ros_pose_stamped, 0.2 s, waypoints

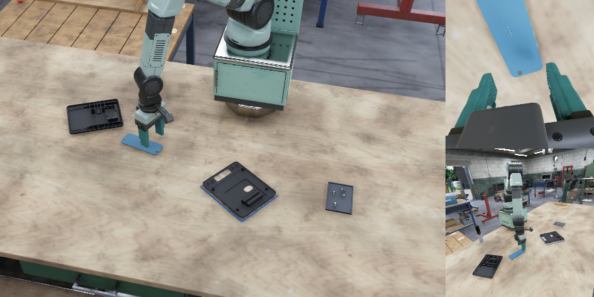R 333 -273 62, 1 0 -100, -92 40 -1, 62. Camera 1547 169 1249, -71 -12 -69, -20 98 3
pose: {position: {x: 0.3326, y: -0.2731, z: 0.0619}, orientation: {x: -0.549, y: 0.836, z: -0.004, w: 0.002}}
gripper: {position: 0.0623}

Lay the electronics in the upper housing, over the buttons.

pose: {position: {x: 0.3239, y: -0.2906, z: 0.0609}, orientation: {x: -0.609, y: 0.793, z: -0.004, w: 0.002}}
